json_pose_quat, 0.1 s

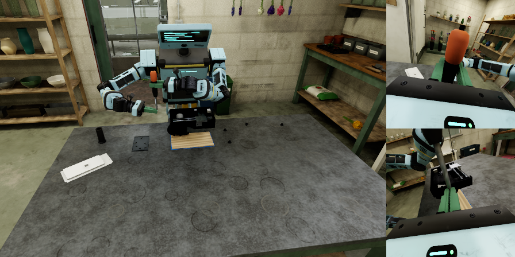R 531 -200 978, 17 97 -16, 99 -17 0, 2. L 531 -200 1142, -16 -99 0, -99 16 0, 29. Base. Camera 1697 -108 1593, -84 9 -54, 11 99 0
{"right": {"position": [0.531, -0.200, 0.978], "rotation": [0.418, -0.583, -0.490, -0.495], "gripper": 0.002}, "left": {"position": [0.531, -0.200, 1.142], "rotation": [0.538, 0.457, -0.540, 0.459], "gripper": 0.029}, "base": [0.000, 0.000, 0.000]}

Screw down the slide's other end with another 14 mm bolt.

{"right": {"position": [0.531, -0.200, 0.980], "rotation": [0.420, -0.581, -0.488, -0.497], "gripper": 0.000}, "left": {"position": [0.531, -0.201, 1.139], "rotation": [0.538, 0.458, -0.540, 0.458], "gripper": 0.000}}
